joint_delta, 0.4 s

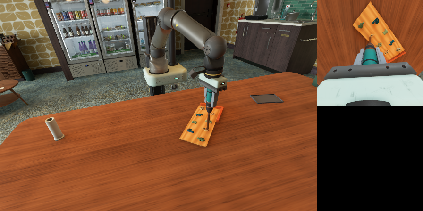R joints 2 51 16 60 -12 70 -87, 701 77 167, 0 3 -100, -99 -16 0, 33. Torso joints 472. Base. Camera 1218 -241 522, -84 15 -53, 22 97 -8

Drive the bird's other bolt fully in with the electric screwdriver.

R501500500500501499500490
